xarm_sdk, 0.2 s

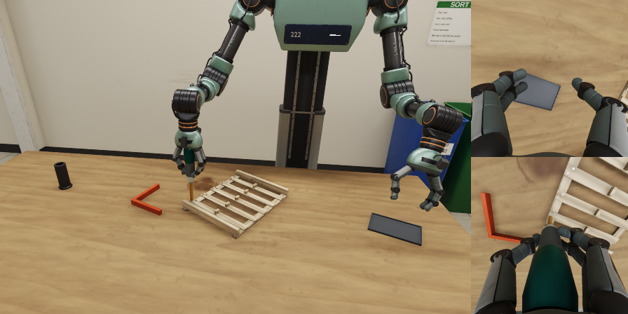R 455 -397 136, 1 -3 -100, 13 99 -2, 22, tips 0 -20 145, 12 20 146, -12 18 146. L 543 261 142, 35 -25 -90, -5 -97 24, 70, tips 0 44 144, 12 -43 145, -12 -43 145. Base. Camera 1306 -138 605, -90 -11 -43, -13 99 1
right.set_servo_cartesian([455.0, -396.7, 135.5, -178.6, 0.7, 172.6])
right.set_gripper_position(150)
right.move_thumb(0.0, -20.3, 145.4)
right.move_index(11.5, 20.3, 146.0)
right.move_middle(-11.5, 18.0, 145.9)
left.set_servo_cartesian([542.9, 260.7, 142.0, 164.9, -20.4, 2.2])
left.set_gripper_position(475)
left.move_thumb(0.0, 44.4, 143.8)
left.move_index(11.5, -43.0, 144.9)
left.move_middle(-11.5, -43.4, 145.2)
base.move(0.0, 0.0, 0.0)

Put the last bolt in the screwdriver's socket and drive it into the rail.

right.set_servo_cartesian([454.1, -397.0, 127.5, -178.8, 0.6, 172.4])
right.set_gripper_position(52)
right.move_thumb(0.0, -14.7, 144.0)
right.move_index(11.5, 14.7, 144.6)
right.move_middle(-11.5, 16.2, 145.8)
left.set_servo_cartesian([544.2, 259.5, 141.7, 165.0, -20.3, 2.2])
left.move_thumb(0.0, 44.6, 143.8)
left.move_index(11.5, -42.9, 145.0)
left.move_middle(-11.5, -43.1, 144.8)
base.move(0.0, -0.1, 0.0)
